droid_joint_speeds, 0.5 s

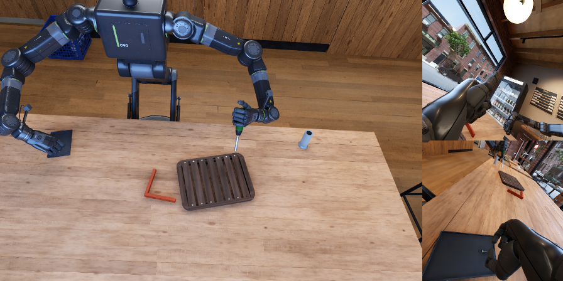R joints 58 52 -65 68 111 -77 -70, 464 -310 797, -20 3 -98, 19 98 -1, 3, tips 18 33 107, 18 60 108, 7 43 74, -10 40 66, -21 39 60. L joints 15 73 -37 64 17 93 126, 365 432 994, -13 -99 6, -84 8 -53, 0, tips 65 -95 79, 22 -33 65, 5 -30 62, -11 -27 56, -27 -39 72. Torso joints 282. Base. Camera 1212 330 1881, -61 3 -79, -2 100 6

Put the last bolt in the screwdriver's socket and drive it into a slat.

[-0.09, -0.07, -0.07, -0.16, 0.02, 0.09, -0.18, 0.97, 0.000, 0.000, 0.000, 0.000, 0.000, 0.000, 0.000, 0.000, 0.000, 0.000, 0.000, 0.000, 0.000, 0.000, 0.000, 0.00, -0.01, 0.00, -0.01, 0.00, 0.00, 0.00, 1.00, 0.000, 0.000, 0.000, 0.000, 0.000, 0.000, 0.000, 0.000, 0.000, 0.000, 0.000, 0.000, 0.000, 0.000, 0.000, 0.001, 0.000, 0.000, 0.000]
